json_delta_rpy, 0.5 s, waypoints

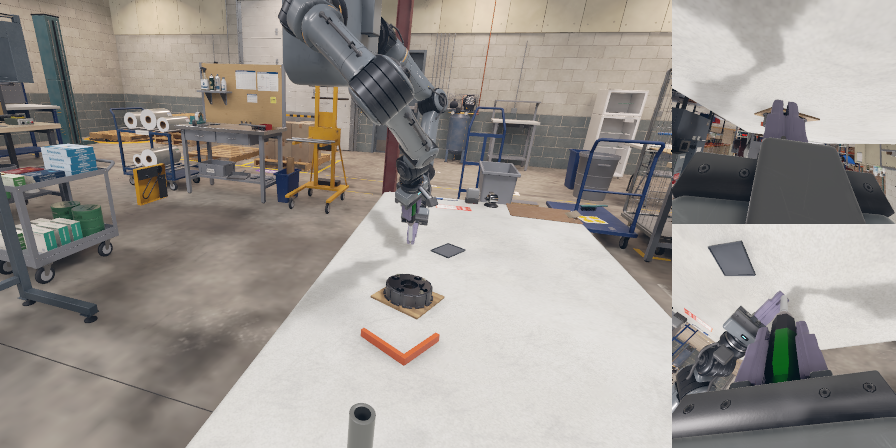R 272 19 199, -8 57 -82, -42 -76 -49, 28. L 258 126 63, 10 -68 -72, 99 14 0, 4. Base. Camera 525 -1079 549, -40 85 -34, 90 43 4

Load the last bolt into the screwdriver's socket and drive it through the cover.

{"right": {"position": {"x": -0.3, "y": 0.5, "z": 0.0}, "rotation": {"roll": 0.1, "pitch": 0.3, "yaw": 0.1}, "grip": 0.00}, "left": {"position": {"x": 0.6, "y": -0.8, "z": 0.9}, "grip": 0.19}, "base": {"forward": 0.0, "left": 0.1, "turn_left": 0.0}}
